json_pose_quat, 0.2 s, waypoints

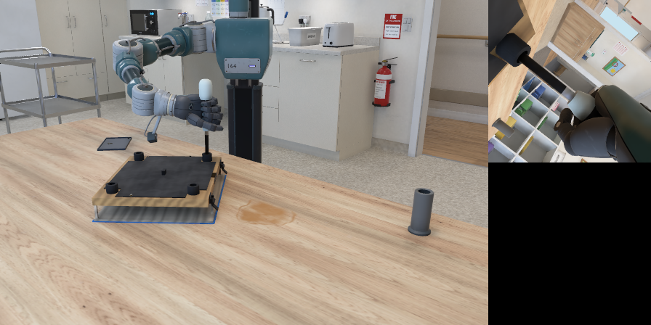R 665 42 179, 58 81 -11, -82 56 -15, 0, tips 35 64 103, 20 38 67, 6 37 67, -9 33 63, -22 32 59. Base. Camera 1824 274 472, -94 -14 -32, -14 99 -1
{"arm": {"position": [0.665, 0.042, 0.179], "rotation": [0.614, -0.389, 0.635, 0.262], "gripper": 0.000, "thumb": [0.035, 0.064, 0.103], "index": [0.020, 0.038, 0.067], "middle": [0.006, 0.037, 0.067], "ring": [-0.009, 0.033, 0.063], "little": [-0.022, 0.032, 0.059]}, "base": [0.000, 0.000, 0.000]}

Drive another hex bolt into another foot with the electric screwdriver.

{"arm": {"position": [0.664, 0.042, 0.175], "rotation": [0.616, -0.386, 0.634, 0.264], "thumb": [0.034, 0.065, 0.102], "index": [0.021, 0.046, 0.057], "middle": [0.005, 0.045, 0.061], "ring": [-0.011, 0.042, 0.055], "little": [-0.022, 0.040, 0.047]}}
